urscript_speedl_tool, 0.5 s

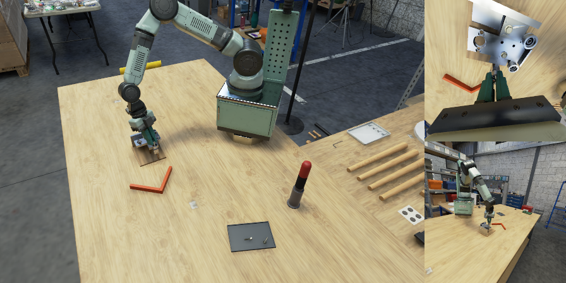R -245 745 849, 28 94 -17, 56 -1 83, 11. Camera 841, 1 66 75, 100 -1 0

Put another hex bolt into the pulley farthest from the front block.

speedl(in_tool([0.003, -0.001, 0.009, 0.00, 0.00, 0.00]), a=5)
rq_move(255)
